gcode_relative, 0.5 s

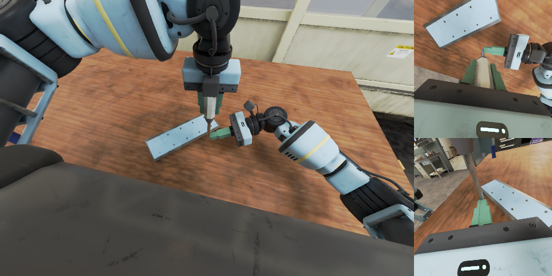R 453 53 850, -36 90 -24, 93 37 -1, 0. L 450 67 988, -1 1 -100, 17 -99 -2, 29. Base. Camera 193 15 1260, 51 12 -85, 22 -97 0

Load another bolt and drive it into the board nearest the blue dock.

T1 G91 G1 X0.1 Y-1.2 Z-2.1 A-0.5 B-0.1 C0.0 S0.0
T2 G91 G1 X0.8 Y1.8 Z3.8 A1.1 B-0.1 C0.1 S14.5
